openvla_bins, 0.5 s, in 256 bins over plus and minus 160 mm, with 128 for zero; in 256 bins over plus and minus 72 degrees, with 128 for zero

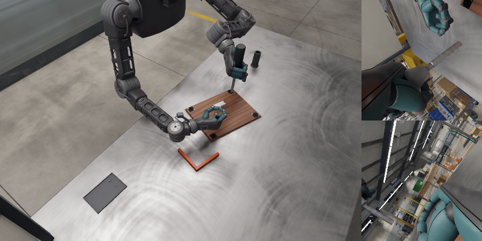R 176 -56 1101, 56 -72 41, 82 43 -38, 0, tips 18 38 106, 20 51 108, 7 45 62, -10 43 56. L 276 -176 987, 89 45 -10, 46 -84 29, 0, tips 37 -65 102, 19 -35 72, 5 -34 71, -9 -30 68. Base. Camera 962, 0 -65 -76

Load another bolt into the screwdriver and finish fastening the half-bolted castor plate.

159 91 140 134 123 115 0 128 128 128 128 128 128 128 128 128 128 128 128 128 128 128 128 128 128 0 128 128 128 128 128 128 128 128 128 128 128 128 128 128 128
